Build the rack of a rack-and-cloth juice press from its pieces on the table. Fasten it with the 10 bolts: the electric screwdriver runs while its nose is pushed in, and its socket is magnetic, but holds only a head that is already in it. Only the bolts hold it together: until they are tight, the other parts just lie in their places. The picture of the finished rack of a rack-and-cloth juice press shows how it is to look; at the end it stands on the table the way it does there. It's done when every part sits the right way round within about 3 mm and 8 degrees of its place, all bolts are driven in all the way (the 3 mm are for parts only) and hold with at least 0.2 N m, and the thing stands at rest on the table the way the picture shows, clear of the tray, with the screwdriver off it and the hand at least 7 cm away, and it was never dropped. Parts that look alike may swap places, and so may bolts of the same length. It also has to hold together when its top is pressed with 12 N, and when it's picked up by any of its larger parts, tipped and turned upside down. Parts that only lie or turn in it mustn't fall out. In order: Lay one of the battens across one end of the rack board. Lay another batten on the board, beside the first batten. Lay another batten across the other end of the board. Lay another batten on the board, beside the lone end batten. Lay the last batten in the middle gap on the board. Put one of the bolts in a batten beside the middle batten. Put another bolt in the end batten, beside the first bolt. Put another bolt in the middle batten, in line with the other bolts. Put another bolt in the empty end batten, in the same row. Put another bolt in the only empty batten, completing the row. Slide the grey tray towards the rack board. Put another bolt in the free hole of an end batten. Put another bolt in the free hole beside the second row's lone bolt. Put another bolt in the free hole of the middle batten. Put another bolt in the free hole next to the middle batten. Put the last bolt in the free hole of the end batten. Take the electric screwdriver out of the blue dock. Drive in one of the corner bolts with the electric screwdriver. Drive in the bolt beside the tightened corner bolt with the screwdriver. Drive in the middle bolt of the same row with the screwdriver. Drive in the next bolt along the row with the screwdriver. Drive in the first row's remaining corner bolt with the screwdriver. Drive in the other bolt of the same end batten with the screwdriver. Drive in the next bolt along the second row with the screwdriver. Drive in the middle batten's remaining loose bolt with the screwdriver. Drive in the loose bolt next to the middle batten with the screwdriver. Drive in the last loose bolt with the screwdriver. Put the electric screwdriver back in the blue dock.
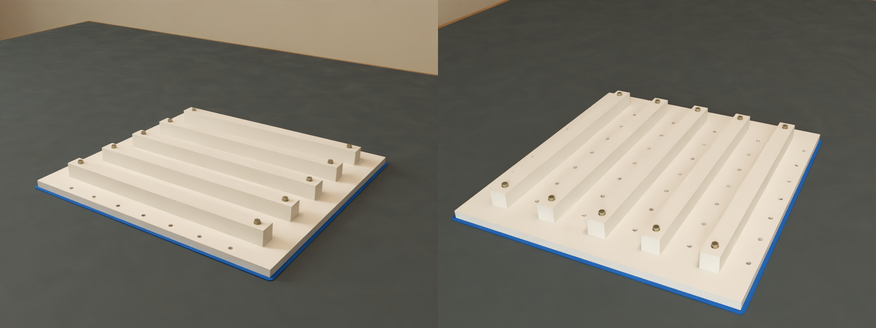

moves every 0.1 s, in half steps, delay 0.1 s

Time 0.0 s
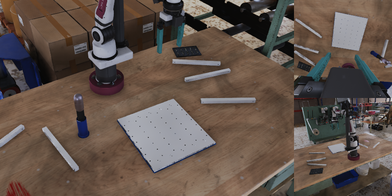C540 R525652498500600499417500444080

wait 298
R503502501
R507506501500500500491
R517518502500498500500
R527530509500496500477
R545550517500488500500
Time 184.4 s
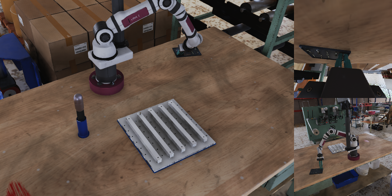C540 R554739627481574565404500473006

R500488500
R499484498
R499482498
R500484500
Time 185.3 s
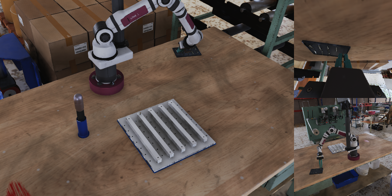C540 R553735627481574565404500473006

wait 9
R500498500
R500492500
R500484496
R499476480500504500500
R497472459496508502500
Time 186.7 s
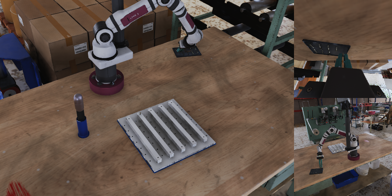C540 R553733627481574565404500473006

R495476429488512506500
R493482404480516513500
R492488389472518516500
R492490385468516517500
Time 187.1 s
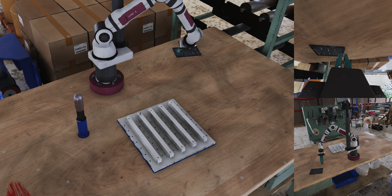C540 R553728614484578561402495482006

R493490382464516514500
R493492382463518512500
R493496386463518510500
R490498390463518510500
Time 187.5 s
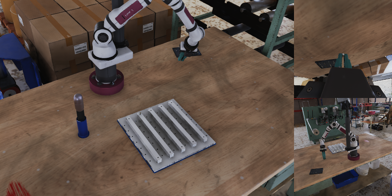C540 R551726590484588545401483497006

R489498391463520510500
R489498391463520508500
R487496392463520508500
R482494396463520508500
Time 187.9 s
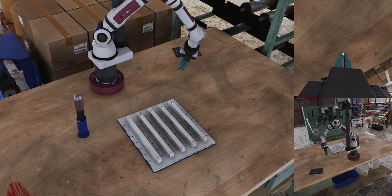C540 R549725568483595525404479515006

R475492400463520508500
R468490399463518508500
R462488400462518509500
R454490402462520509500
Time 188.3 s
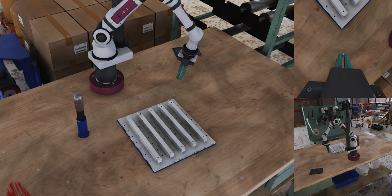C540 R545724547481598505408480534006

R446492404463520510500
R438494406463518510500
R430494408463518512500
R422494410462516513500
